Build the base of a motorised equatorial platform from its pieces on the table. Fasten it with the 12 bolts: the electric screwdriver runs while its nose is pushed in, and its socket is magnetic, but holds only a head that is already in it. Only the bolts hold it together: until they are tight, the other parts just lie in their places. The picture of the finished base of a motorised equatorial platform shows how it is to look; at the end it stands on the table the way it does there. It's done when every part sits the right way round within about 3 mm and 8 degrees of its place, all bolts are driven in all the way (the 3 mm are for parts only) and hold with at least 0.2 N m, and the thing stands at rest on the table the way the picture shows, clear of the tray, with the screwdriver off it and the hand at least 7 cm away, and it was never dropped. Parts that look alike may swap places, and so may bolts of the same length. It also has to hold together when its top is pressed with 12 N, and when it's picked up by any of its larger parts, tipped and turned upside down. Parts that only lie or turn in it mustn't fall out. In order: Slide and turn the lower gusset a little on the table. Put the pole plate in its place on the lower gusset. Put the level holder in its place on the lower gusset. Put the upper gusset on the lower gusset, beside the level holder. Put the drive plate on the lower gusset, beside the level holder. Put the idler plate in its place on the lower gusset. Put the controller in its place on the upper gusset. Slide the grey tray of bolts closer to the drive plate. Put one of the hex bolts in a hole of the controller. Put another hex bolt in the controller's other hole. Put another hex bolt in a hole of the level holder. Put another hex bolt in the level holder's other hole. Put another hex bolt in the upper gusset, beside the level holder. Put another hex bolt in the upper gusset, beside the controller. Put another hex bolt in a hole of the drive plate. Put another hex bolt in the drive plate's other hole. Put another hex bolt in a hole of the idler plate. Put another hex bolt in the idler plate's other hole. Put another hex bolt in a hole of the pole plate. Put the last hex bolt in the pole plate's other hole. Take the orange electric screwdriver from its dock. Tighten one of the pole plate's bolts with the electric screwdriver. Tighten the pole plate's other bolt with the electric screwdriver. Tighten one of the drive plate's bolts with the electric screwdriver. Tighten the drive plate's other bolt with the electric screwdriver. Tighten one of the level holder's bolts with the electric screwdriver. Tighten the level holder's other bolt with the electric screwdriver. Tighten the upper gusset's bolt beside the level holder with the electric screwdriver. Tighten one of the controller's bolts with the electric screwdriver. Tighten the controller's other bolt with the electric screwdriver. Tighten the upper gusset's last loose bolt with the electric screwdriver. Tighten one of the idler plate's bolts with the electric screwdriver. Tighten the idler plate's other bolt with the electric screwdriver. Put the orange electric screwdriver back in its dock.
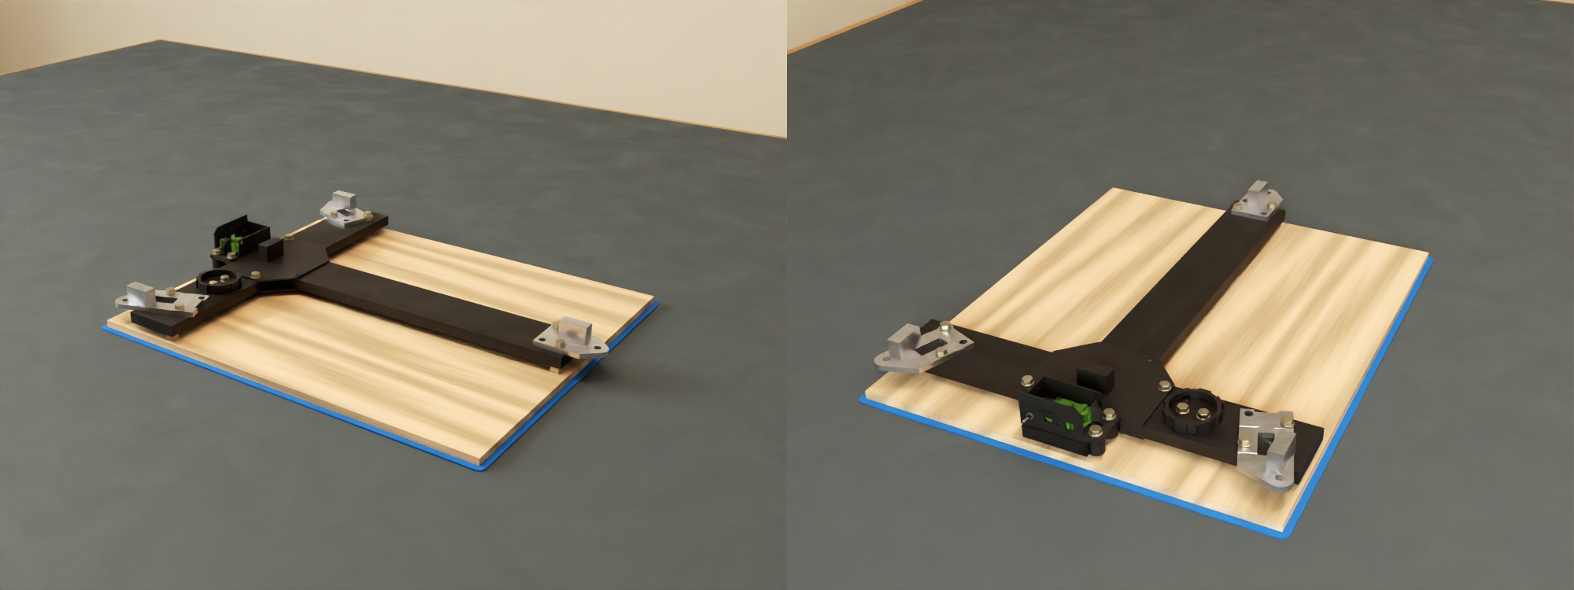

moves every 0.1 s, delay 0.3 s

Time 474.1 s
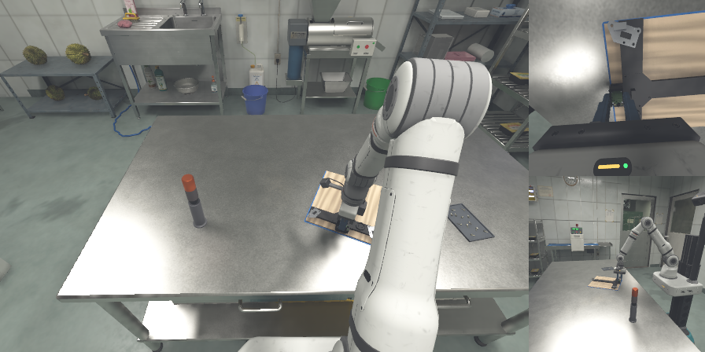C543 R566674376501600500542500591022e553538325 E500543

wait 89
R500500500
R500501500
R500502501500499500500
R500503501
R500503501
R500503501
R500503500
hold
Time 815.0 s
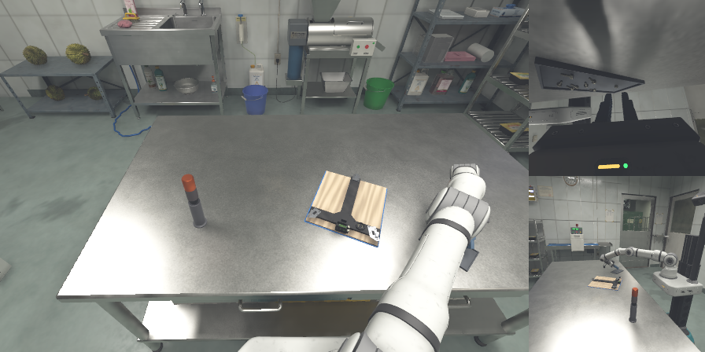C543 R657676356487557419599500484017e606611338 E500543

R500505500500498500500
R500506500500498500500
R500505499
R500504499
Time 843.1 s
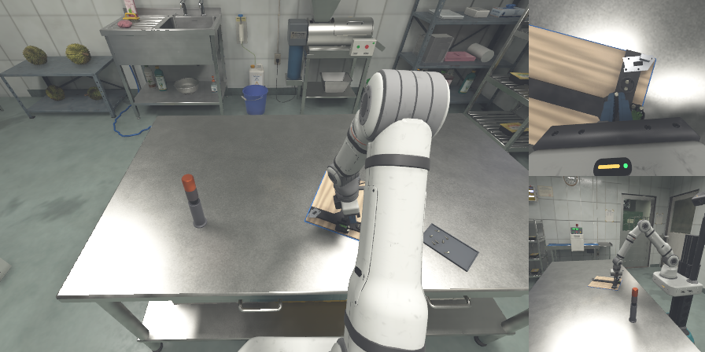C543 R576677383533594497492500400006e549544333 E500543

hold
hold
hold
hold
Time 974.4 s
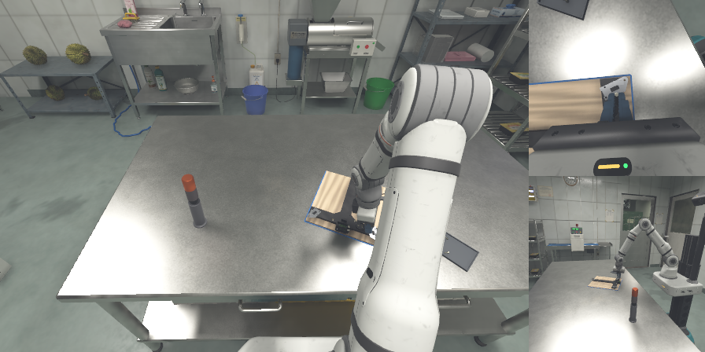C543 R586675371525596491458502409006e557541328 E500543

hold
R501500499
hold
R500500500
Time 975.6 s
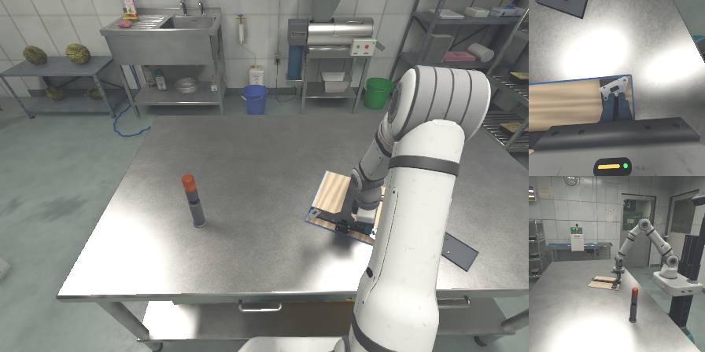C543 R586676371525596491458502409006e557542328 E500543

hold
hold
hold
hold
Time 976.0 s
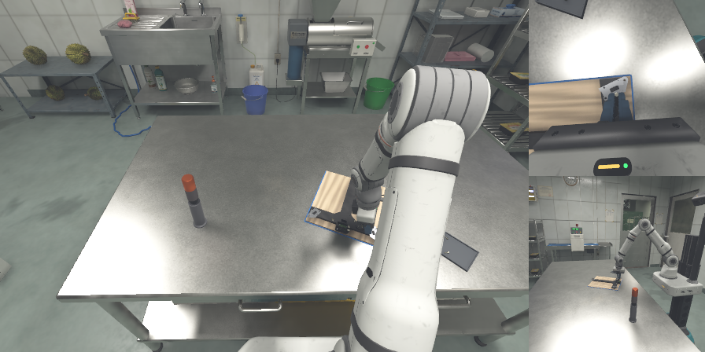C543 R586676371525596491458502409006e557542329 E500543

hold
hold
hold
hold
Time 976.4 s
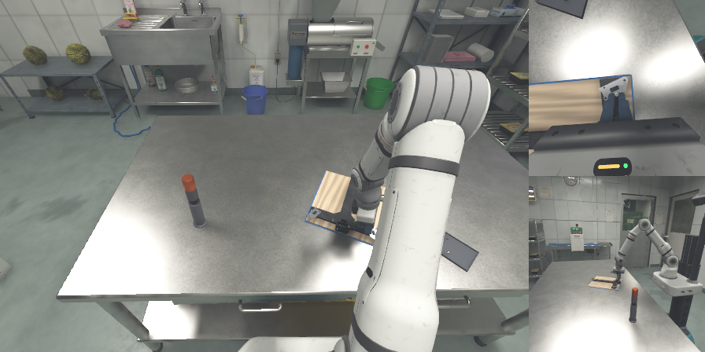C543 R586676371525596491458502409006e557542328 E500543

hold
hold
hold
hold
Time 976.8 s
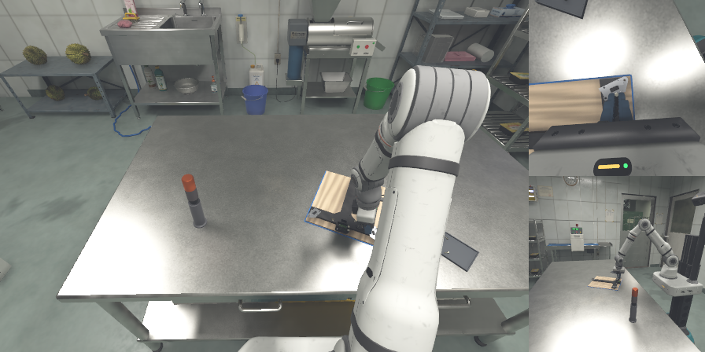C543 R586676371525596491458502409006e557542328 E500543

hold
hold
hold
hold
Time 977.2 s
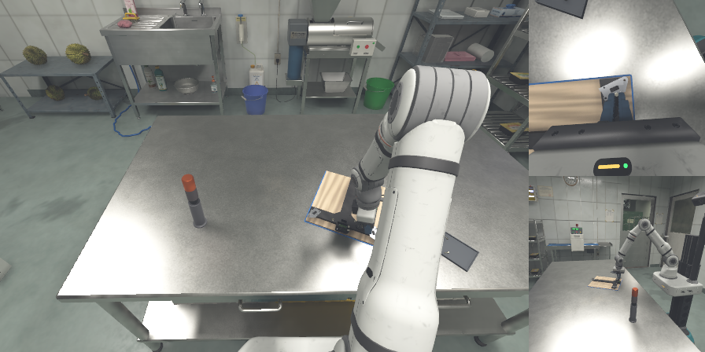C543 R586676371525596491458502409006e557542328 E500543

hold
hold
hold
hold
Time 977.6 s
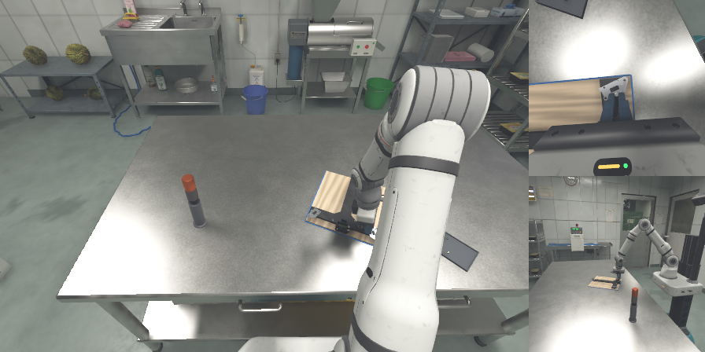C543 R586676371525596491458502409006e557542329 E500543

hold
hold
hold
hold
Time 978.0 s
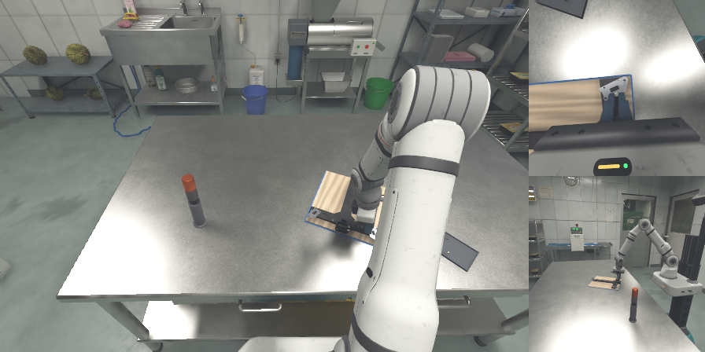C543 R586676371525596491458502409006e557542328 E500543

hold
hold
hold
hold
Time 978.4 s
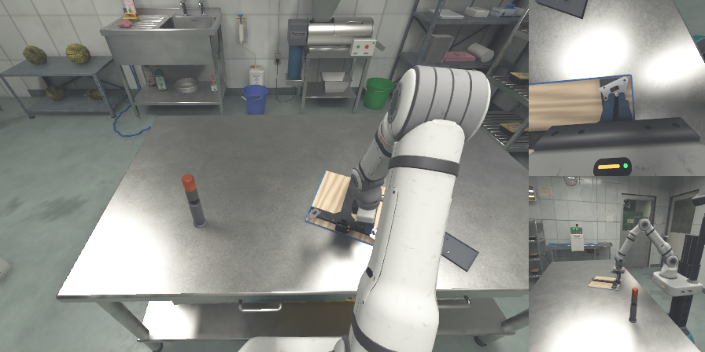C543 R586676371525596491458502409006e557542329 E500543

hold
hold
R500500500500500500505
hold
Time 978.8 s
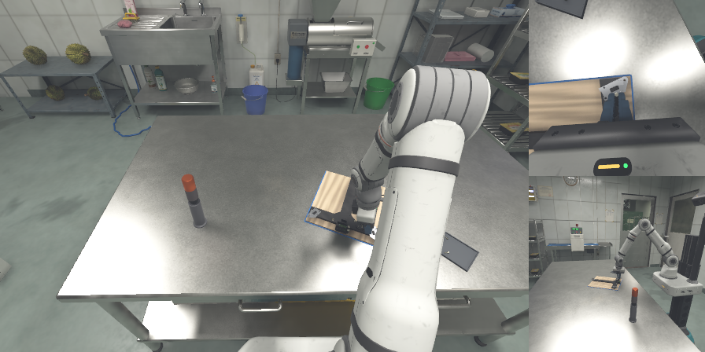C543 R586676371525596491458502409006e557542328 E500543

hold
hold
hold
hold
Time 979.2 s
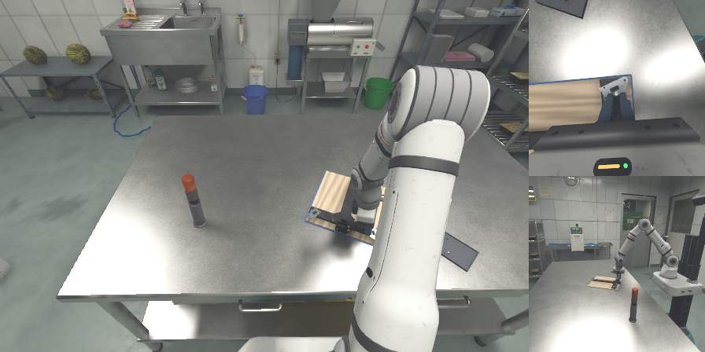C543 R586677371525596491458502409011e557542329 E500543

hold
hold
hold
hold
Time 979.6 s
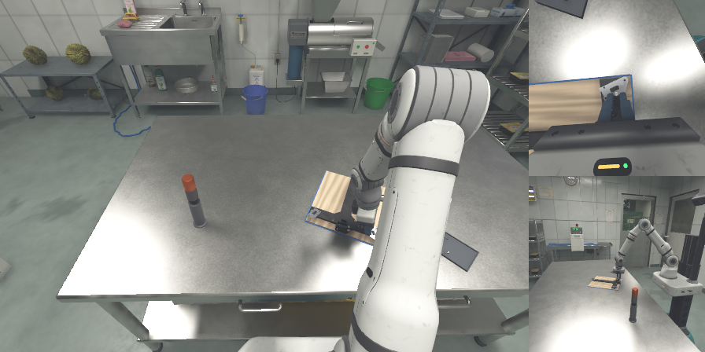C543 R586677371525596491458502409011e557542329 E500543

hold
hold
hold
hold
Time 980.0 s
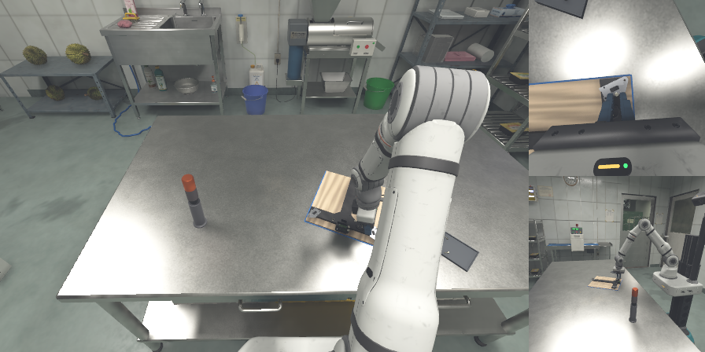C543 R586677371525596491458502409011e557542329 E500543

hold
hold
hold
hold
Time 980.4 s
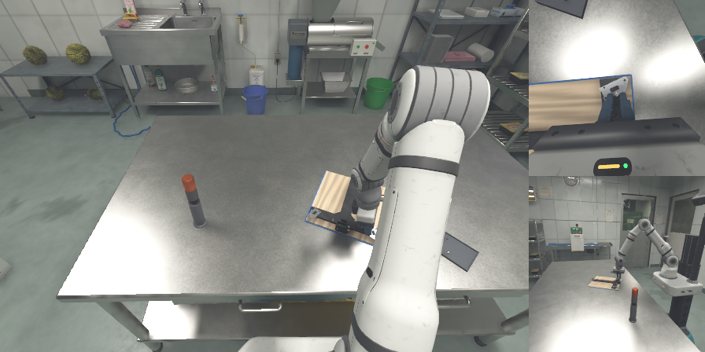C543 R586677371525596491458502409011e557542329 E500543

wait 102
R500498500
R500494499
R501489499501500500500
R504484500502501501500
R508483500504503503506
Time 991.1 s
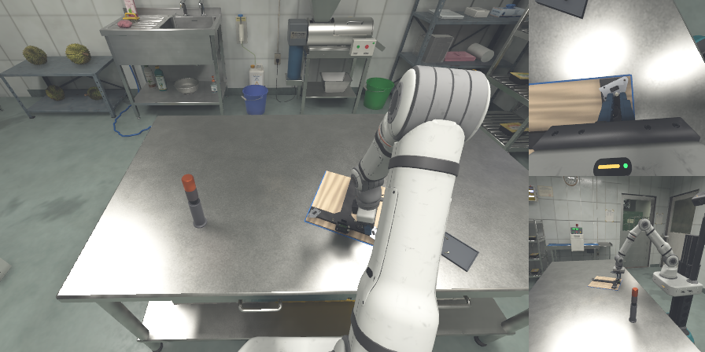C543 R586676371525596491458502409011e557542328 E500543

R515487499507505506500
R521491499510507508500
R524494499512509509500
R524496499512509510500
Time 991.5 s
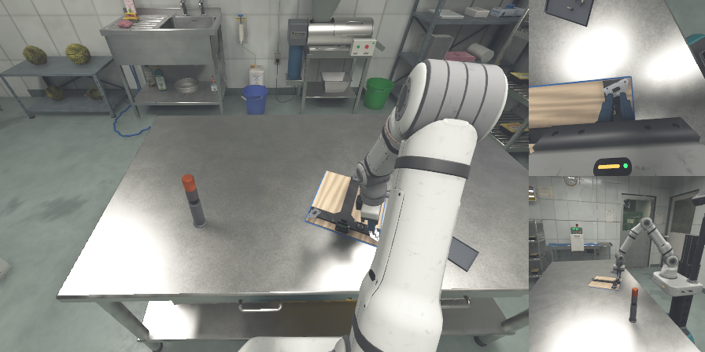C543 R588670371523597494456504410012e558538323 E500543

R524497498512509510500
R524498499512508509500
R523498498512508509500
R522498498511508509500
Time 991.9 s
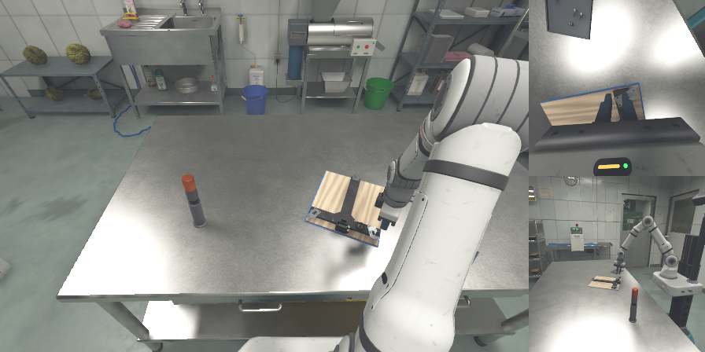C543 R598668371509599508444512418017e566535317 E500543

R523499499511508508500
R523499500512508508500
R523500499512509509500
R525501498512509510500
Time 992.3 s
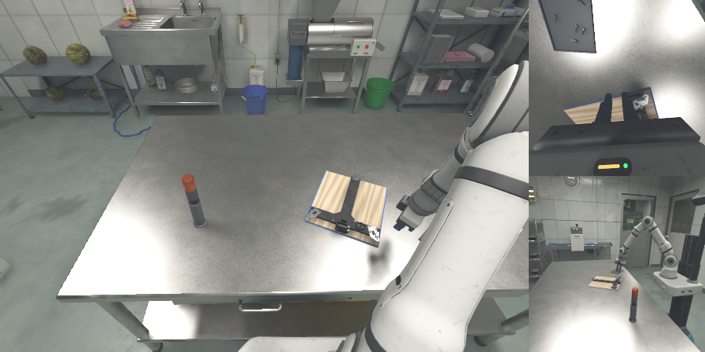C543 R608667370498597525432517428017e575536311 E500543

R526501499513509510500
R526502499514509510500
R526502499514509510500
R527503499513510510500
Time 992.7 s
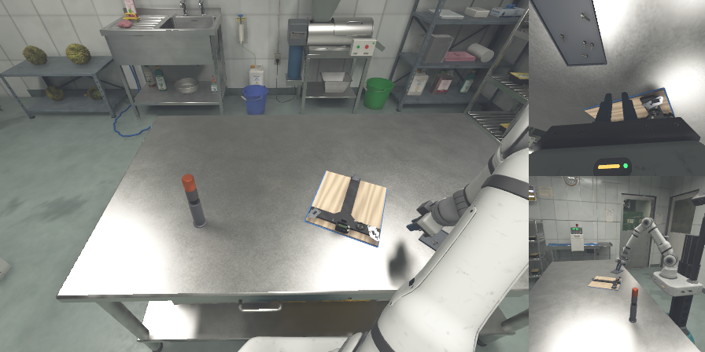C543 R618667370489590542421518441017e585538308 E500543

R526504499513510510500
R526504499513509510500
R526505499513509510500
R525505499513509510500
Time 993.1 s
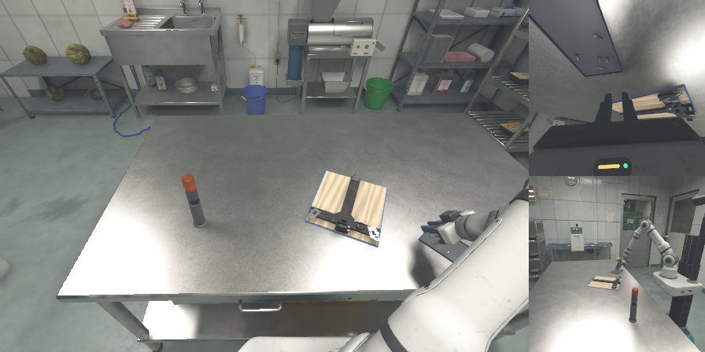C543 R630668370484577561411516457017e596545304 E500543

R525506499513510510500
R523507499512509509500
R519510499510507507500
R513511499507505505500
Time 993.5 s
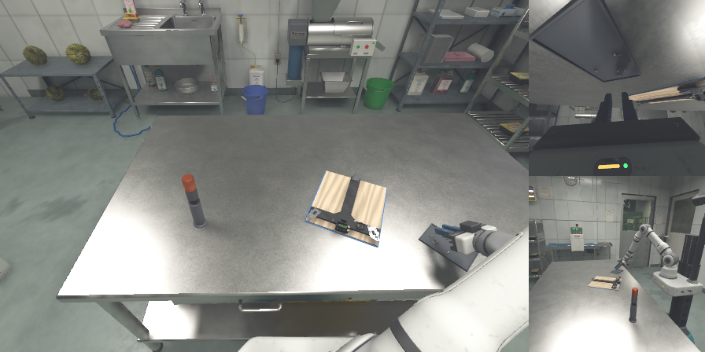C543 R641670370483561577404508472017e608554301 E500543

R507510499
R502507500501501501500
R500504500
hold
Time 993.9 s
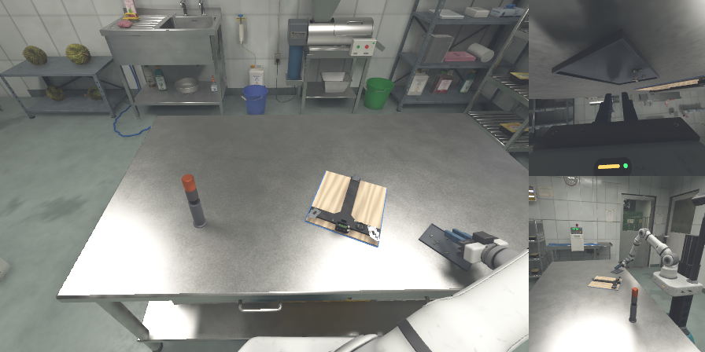C543 R650674369486546587401500484017e618565299 E500543

R500500500
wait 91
R500501500
R501503500500500500493
R501505500
R500506501
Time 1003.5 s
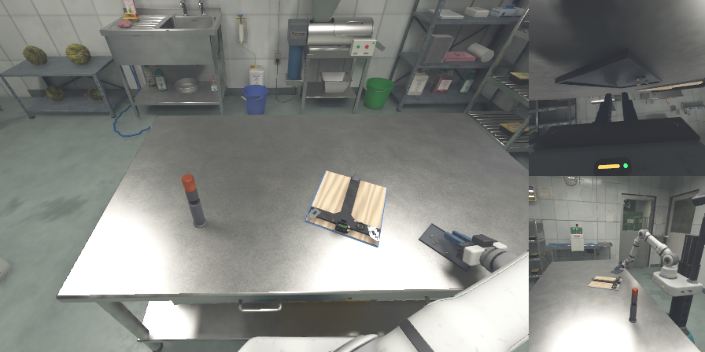C543 R650676369486546588401500484017e618566300 E500543

R500505501500501500504
R500505500
R500504500
R500504500
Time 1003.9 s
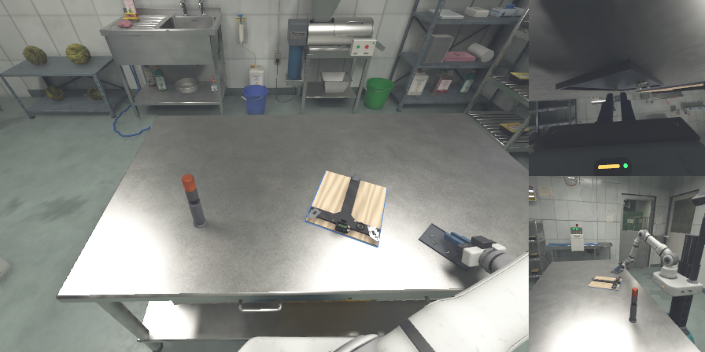C543 R650678369486546588401500484010e619568300 E500543

R500503500
R500502500
hold
hold
